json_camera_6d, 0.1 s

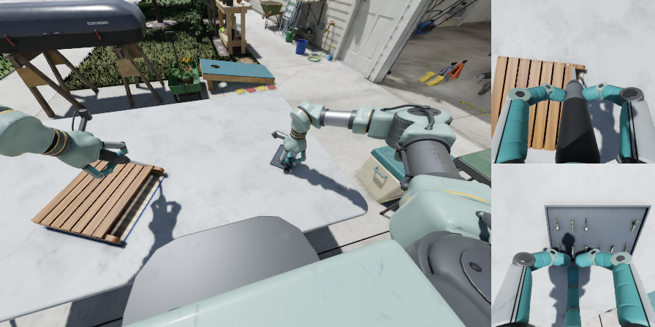R 200 -14 746, 0 63 77, 85 -41 34, 10, tips 0 -13 133, 11 6 132, -11 6 132. L -409 -18 516, 5 17 98, 90 -43 3, 27, tips 0 23 132, 17 -10 132, -19 -11 132. Base. Head -15 50. Camera 1357, 0 -63 -77
{"right": {"position": [0.200, -0.014, 0.746], "rotation": [-0.534, -0.655, 0.536, 0.846, -0.412, 0.339], "gripper": 0.010, "thumb": [0.000, -0.013, 0.133], "index": [0.011, 0.006, 0.132], "middle": [-0.011, 0.006, 0.132]}, "left": {"position": [-0.409, -0.018, 0.516], "rotation": [-0.431, -0.884, 0.180, 0.900, -0.434, 0.027], "gripper": 0.027, "thumb": [0.000, 0.023, 0.132], "index": [0.017, -0.010, 0.132], "middle": [-0.019, -0.011, 0.132]}, "base": [0.000, 0.000, 0.000], "head": [-0.262, 0.881]}

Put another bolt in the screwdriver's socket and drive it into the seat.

{"right": {"position": [0.200, -0.006, 0.755], "rotation": [-0.526, -0.658, 0.539, 0.850, -0.406, 0.334], "gripper": 0.010, "thumb": [0.000, -0.014, 0.133], "index": [0.011, 0.006, 0.132], "middle": [-0.011, 0.006, 0.132]}, "left": {"position": [-0.408, -0.019, 0.519], "rotation": [-0.432, -0.884, 0.180, 0.900, -0.434, 0.027], "gripper": 0.012, "thumb": [0.000, 0.008, 0.122], "index": [-0.001, 0.001, 0.118], "middle": [0.000, -0.001, 0.118]}, "base": [0.000, 0.000, 0.000], "head": [-0.260, 0.881]}
